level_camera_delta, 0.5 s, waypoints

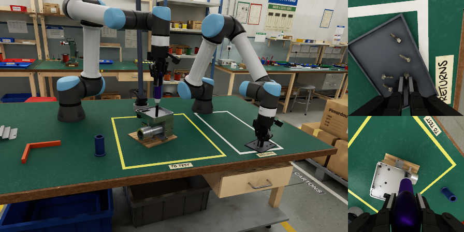R -54 234 1031, 0 100 0, -44 0 -90, 34. L 466 515 1039, 0 100 0, 23 0 -97, 6. Camera 544, 2 36 93, 100 -7 0

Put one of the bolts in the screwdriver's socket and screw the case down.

R500504500500500500490 L500500500500500500502
